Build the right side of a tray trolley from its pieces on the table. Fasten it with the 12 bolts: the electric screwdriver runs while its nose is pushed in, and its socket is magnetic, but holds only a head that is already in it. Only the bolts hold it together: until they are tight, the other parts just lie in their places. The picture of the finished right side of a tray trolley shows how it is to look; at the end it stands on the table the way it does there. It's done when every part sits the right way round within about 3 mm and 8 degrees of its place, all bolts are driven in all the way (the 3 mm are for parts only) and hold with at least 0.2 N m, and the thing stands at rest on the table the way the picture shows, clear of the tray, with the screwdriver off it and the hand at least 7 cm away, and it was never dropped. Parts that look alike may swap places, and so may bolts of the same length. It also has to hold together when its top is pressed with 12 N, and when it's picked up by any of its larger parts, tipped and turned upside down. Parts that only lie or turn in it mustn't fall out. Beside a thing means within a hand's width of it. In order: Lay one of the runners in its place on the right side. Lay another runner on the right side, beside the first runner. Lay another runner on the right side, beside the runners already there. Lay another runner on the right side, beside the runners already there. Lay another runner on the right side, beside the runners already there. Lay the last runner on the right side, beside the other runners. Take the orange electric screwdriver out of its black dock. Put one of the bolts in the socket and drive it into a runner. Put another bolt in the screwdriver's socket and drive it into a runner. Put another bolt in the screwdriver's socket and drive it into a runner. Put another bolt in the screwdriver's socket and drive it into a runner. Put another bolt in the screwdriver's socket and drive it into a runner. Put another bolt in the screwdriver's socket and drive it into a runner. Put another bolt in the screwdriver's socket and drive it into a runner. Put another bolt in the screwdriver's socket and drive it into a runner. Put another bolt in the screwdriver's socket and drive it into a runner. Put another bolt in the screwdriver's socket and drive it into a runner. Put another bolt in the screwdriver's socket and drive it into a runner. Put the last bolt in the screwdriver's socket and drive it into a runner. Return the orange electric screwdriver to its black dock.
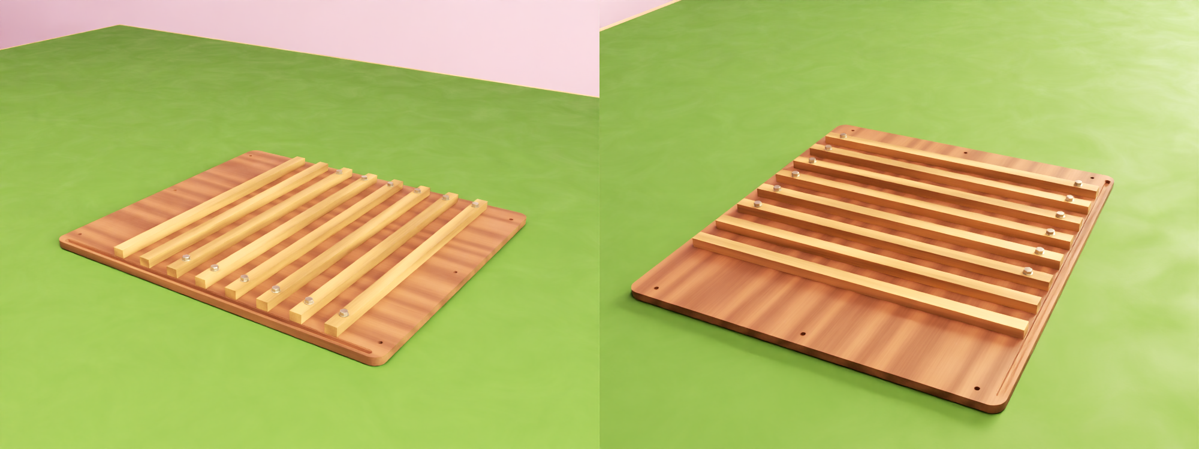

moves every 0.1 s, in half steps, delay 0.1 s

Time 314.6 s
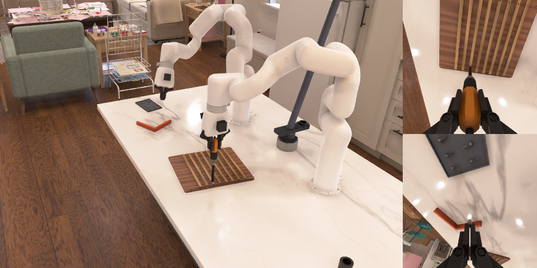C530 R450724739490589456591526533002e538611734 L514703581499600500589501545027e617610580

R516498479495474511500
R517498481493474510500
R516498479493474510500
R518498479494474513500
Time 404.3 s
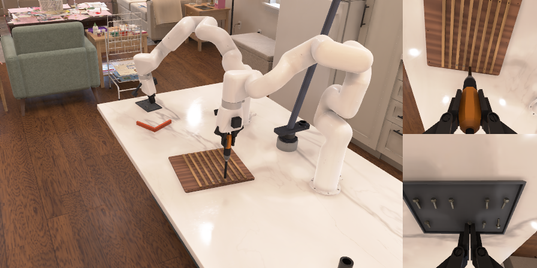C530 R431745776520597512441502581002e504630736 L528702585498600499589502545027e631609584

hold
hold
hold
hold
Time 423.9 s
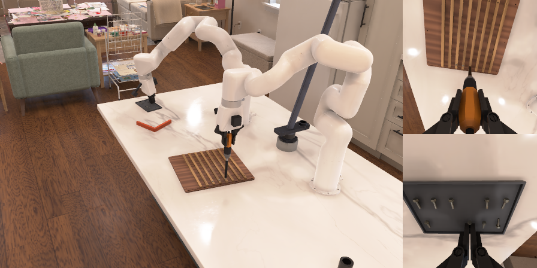C530 R431745776520597512441502581002e504630736 L528701586499600499589501545027e631609584

L502504501
L504506500
L504506500
L506510502
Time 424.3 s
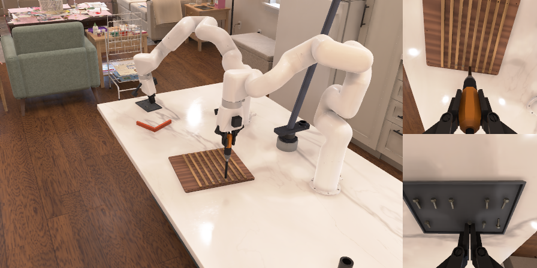C530 R431745776520597512441502581002e504630736 L528701586498600499589502545027e631609584

L507514503
L506514501
hold
L504512500
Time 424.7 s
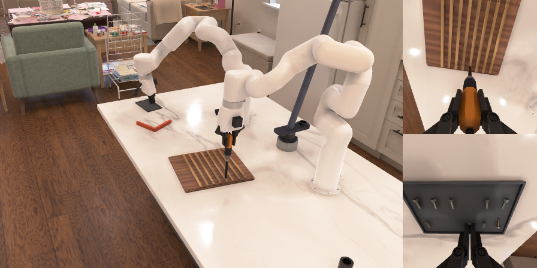C530 R431745776520597512441502581002e504630736 L529702586498600499589503545027e632609584

hold
hold
L504512500
hold
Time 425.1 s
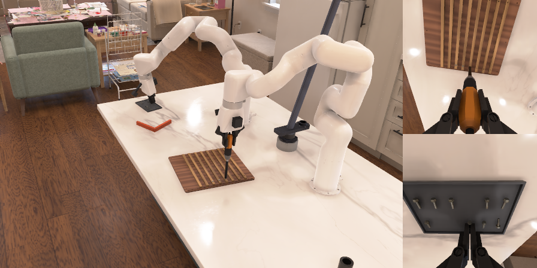C530 R431745776520597512441502581002e504630736 L529702586498600499589503545027e632609584

hold
hold
hold
hold
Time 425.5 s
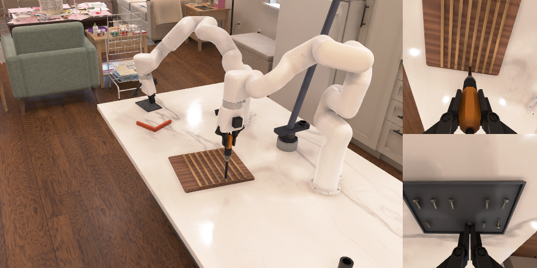C530 R431745776520597512441502581002e504630736 L529702586498600499589503545027e632609584

hold
hold
R500500500
R500492500 L506514501
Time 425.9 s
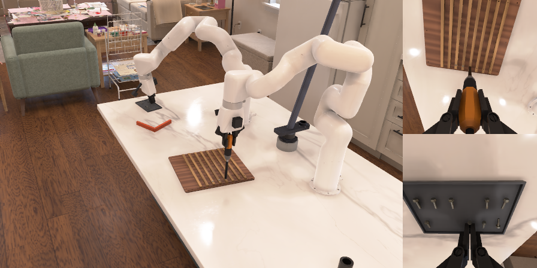C530 R431745776520597512441502581002e504630736 L529702586498600499589503545027e632609584

R500480500 L506516501
R500460500 L506516501
R500446500 L504514500502500496500
R501438498498498499500
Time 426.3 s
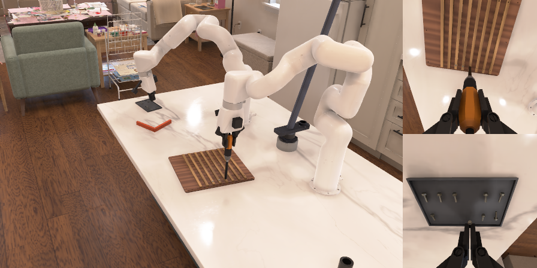C530 R431740776519597512441502581002e506628736 L529703586497600499589503545027e632609584

R506440492494496498500
R516446479489494500500 L506514501
R527462464483492499500
R538480447476486500500
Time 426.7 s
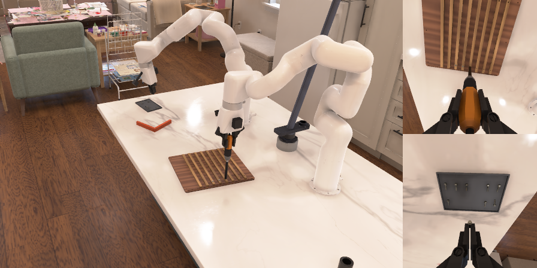C530 R434727771519598506437508578002e514622735 L529703586498600499589503545027e631609584

R546488435471482501500
R551492428468482504500 L506514501
R549494427468482504500
R549496427468482504500
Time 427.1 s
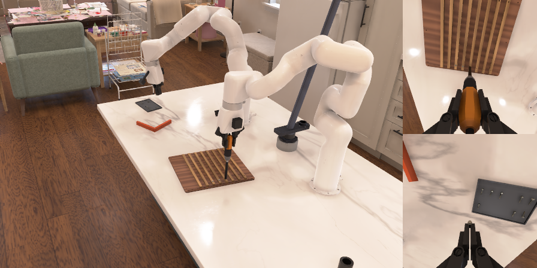C530 R443725758518598489429520567002e522617735 L529703586498600499589503545027e631609584

R546496429467482505500
R548496429466484507500
R545494430466484507500 L504514500
R545496430468482508500
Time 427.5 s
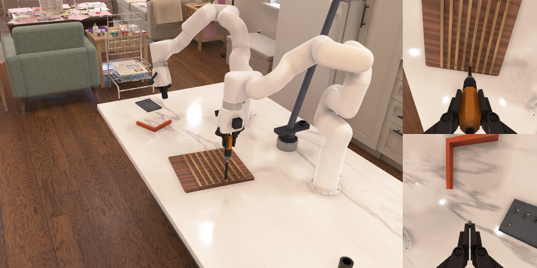C530 R453724743516594469419531551002e530613733 L529703586498600499589503545027e631609584

R547498431467482510500 L506514501
R548498429467484510500
R548496429468484512500
R548494429470486513500 L506514501
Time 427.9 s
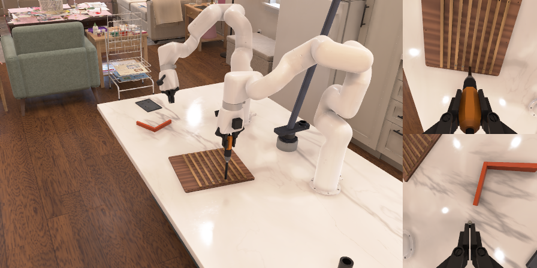C530 R463723728515585450412534532002e537611732 L529703586498600499589503545027e631609584

R548492429468486512500
R547492431468486514500
R549490432467486516500
R549490432469488517500
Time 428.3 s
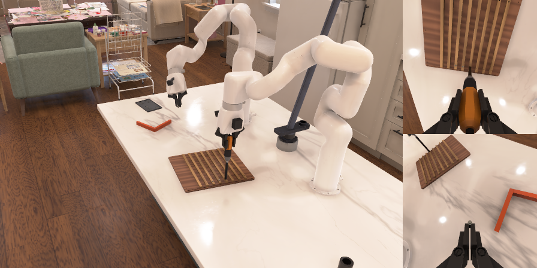C530 R474722712513573433406530514002e544609730 L529703586498600499589503545027e631609584

R544492434469488517500
R549494427469488517500
R548492429471490518500
R551494428471492518500
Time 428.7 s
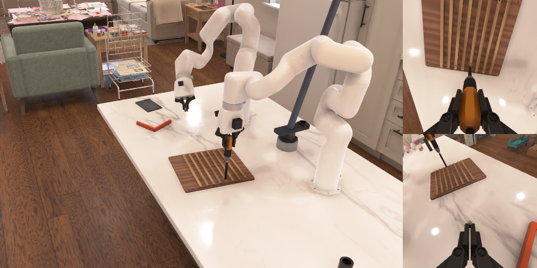C530 R484720698511558419402519500002e549609728 L529703586498600499589503545027e631609584

R547494433471492518500
R543496440472494519500
R537496451478496516500
R526496465484496511500
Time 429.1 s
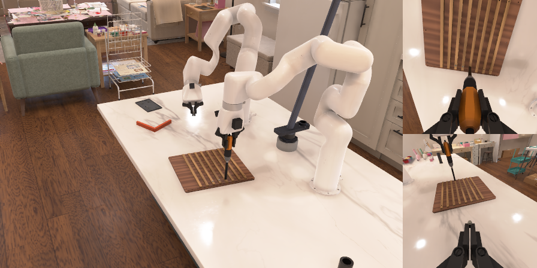C530 R493719684509542410400504493002e552609727 L529703586498600499589503545027e631609584

R516496479491498507500
hold
R503500497498500499500
hold
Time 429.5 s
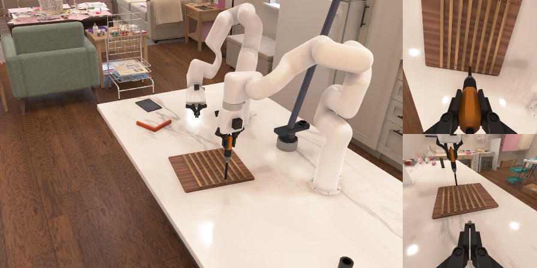C530 R497718680508537407400500491002e553609727 L529703586498600499589503545027e631609584

hold
hold
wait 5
L504512500
R499502493500496500500 L502506501
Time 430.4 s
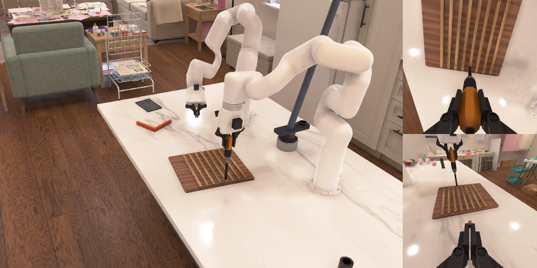C530 R496718680508537407400500491002e552609727 L529703586498600499589503545027e631609584

R498502484502492501500 L500500500
R497500472502488501500 L497498501
R494500463502482501500 L499498502500500500500
R492500448502476501500 L508498506498500506500
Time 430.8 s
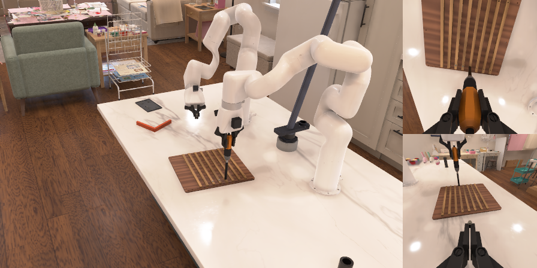C530 R496718676514538409401500484002e550609727 L528703586499600499589501545027e631609584

R494500439502474501500 L518500510494500513500
R496500433500472500500 L524500515493500517500
R499500432498474499500 L528502516491500520500
R503500434498478499500 L531504518490500522500
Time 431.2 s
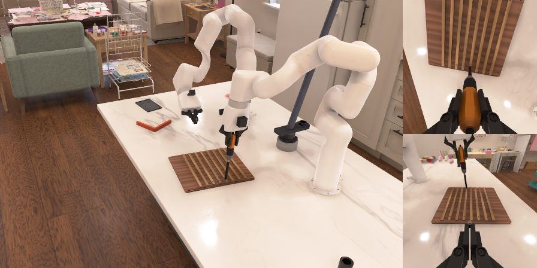C530 R495718663532538413406500465002e540610725 L532703588489599494588512545027e638609586

R508500436498484499500 L534506517490500522500
R511500450498492499500 L531508514491500520500
R512500462500496500500 L529510513490502518500
R509500475500498500500 L525510513491500516500
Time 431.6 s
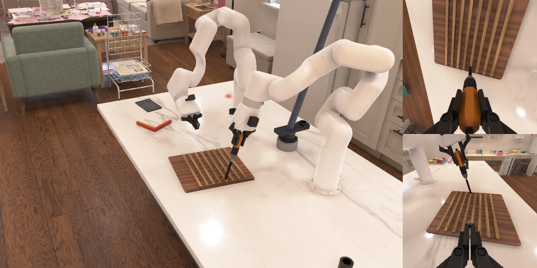C530 R497718650542537417411500455002e533612722 L539704591473595486585531543027e654613589

R507498483 L520508509494500513500
R503500493 L512502503
L504496502
L502492501
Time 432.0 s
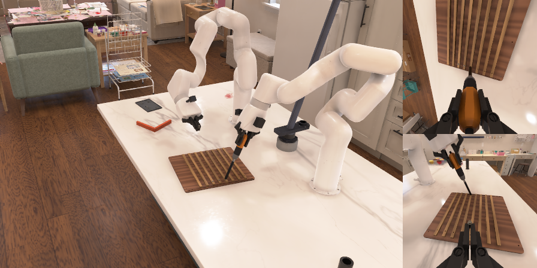C530 R498718647543537417411500454002e533612721 L543705593465592483582538542027e662616591

L501486503
R500500500 L500474500
L495464502e512508507
L489460510499500497500
